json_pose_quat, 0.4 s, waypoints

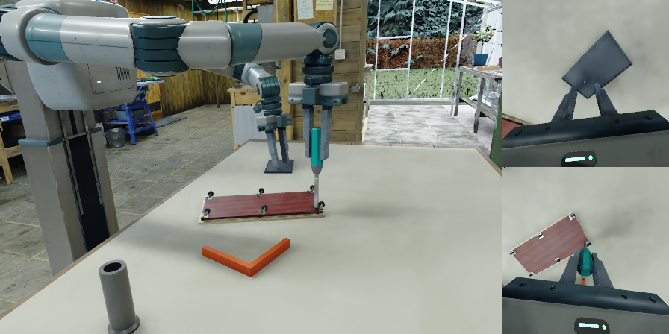R 751 -71 921, 0 -1 -100, 96 -28 0, 28. L 575 248 794, 16 -8 -98, 44 90 -1, 42. Base. Camera 882 -897 1156, -33 89 -30, 94 33 -5
{"right": {"position": [0.751, -0.071, 0.921], "rotation": [0.004, 0.801, 0.599, -0.004], "gripper": 0.028}, "left": {"position": [0.575, 0.248, 0.794], "rotation": [0.088, 0.227, 0.970, -0.023], "gripper": 0.042}, "base": [0.000, 0.000, 0.000]}

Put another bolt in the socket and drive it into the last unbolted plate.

{"right": {"position": [0.752, -0.072, 0.919], "rotation": [0.002, 0.800, 0.600, -0.001], "gripper": 0.000}, "left": {"position": [0.579, 0.245, 0.797], "rotation": [0.026, 0.228, 0.973, -0.006]}}
